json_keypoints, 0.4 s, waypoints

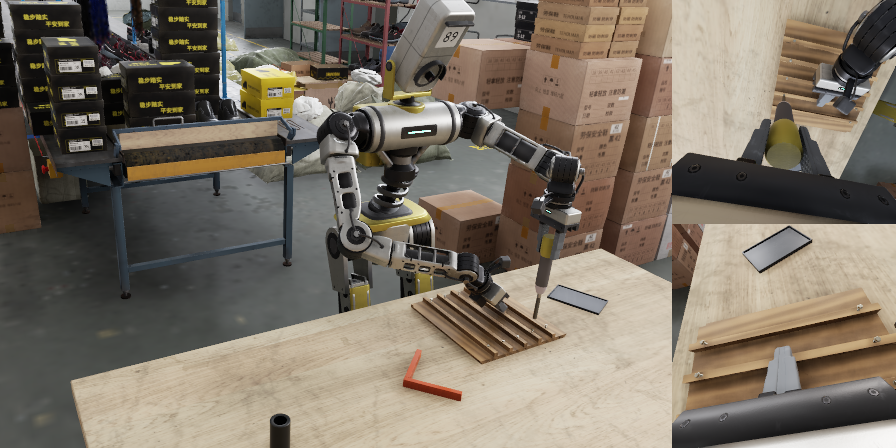R 403 115 37, -1 70 -71, 100 2 1, 0. L 519 118 256, 0 0 -100, -100 2 0, 36. Base. Camera 1486 -1018 897, -80 45 -39, 47 88 5
{"right": {"points": [404.0, 31.4, 122.7, 393.2, 115.2, 36.9, 413.2, 115.5, 37.0]}, "left": {"points": [519.6, 117.6, 375.9, 491.1, 118.1, 256.0, 547.2, 117.0, 255.8]}, "base": [0.0, 0.0, 0.000]}

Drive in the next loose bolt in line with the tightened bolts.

{"right": {"points": [403.3, 31.8, 117.8, 392.1, 114.9, 31.3, 412.2, 115.2, 31.3]}, "left": {"points": [519.1, 118.1, 355.6, 508.4, 118.2, 235.6, 528.5, 117.7, 235.5]}, "base": [0.0, 0.1, 0.000]}
